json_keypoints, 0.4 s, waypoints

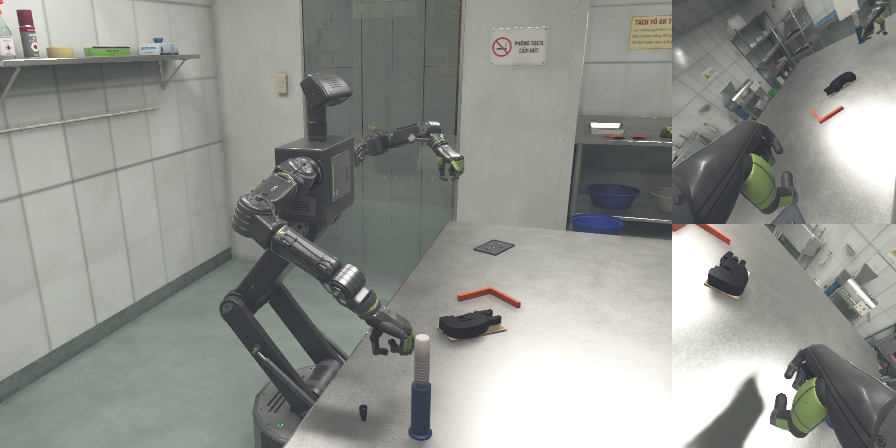R 433 -550 65, 0 0 -100, 94 35 0, 13, tips 18 27 106, 17 67 108, 6 43 74, -10 40 66, -22 39 60. L 399 300 288, 16 -13 -98, -75 63 -21, 16, tips 17 -25 106, 17 -69 107, 6 -44 74, -10 -40 66, -21 -39 59. Base. Camera 744 -1665 749, -36 89 -30, 93 37 -2
{"right": {"points": [433.3, -549.7, 184.9, 417.9, -555.4, 64.9, 448.5, -544.1, 64.9], "thumb": [17.6, 27.3, 106.0], "index": [17.3, 66.6, 107.5], "middle": [6.3, 43.2, 74.2], "ring": [-10.0, 40.1, 66.0], "little": [-21.5, 38.9, 59.6]}, "left": {"points": [380.1, 315.6, 405.0, 385.9, 310.7, 283.9, 412.7, 288.3, 291.4], "thumb": [16.8, -25.3, 106.5], "index": [17.1, -68.5, 107.4], "middle": [6.0, -43.5, 74.2], "ring": [-9.7, -40.3, 66.0], "little": [-20.8, -39.0, 59.3]}, "base": [0.0, 0.0, 0.000]}

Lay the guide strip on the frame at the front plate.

{"right": {"points": [433.0, -549.5, 185.0, 417.7, -555.2, 65.0, 448.2, -544.0, 65.0], "thumb": [17.4, 27.2, 105.8], "index": [17.0, 66.6, 107.5], "middle": [6.3, 43.2, 74.4], "ring": [-10.0, 40.1, 66.1], "little": [-21.6, 39.1, 59.5]}, "left": {"points": [379.9, 316.0, 405.0, 385.6, 311.0, 283.9, 412.5, 288.4, 291.4], "thumb": [17.3, -24.9, 106.1], "index": [17.0, -68.7, 107.3], "middle": [6.6, -43.4, 74.3], "little": [-20.7, -39.3, 59.0]}, "base": [-10.8, -93.0, 0.001]}
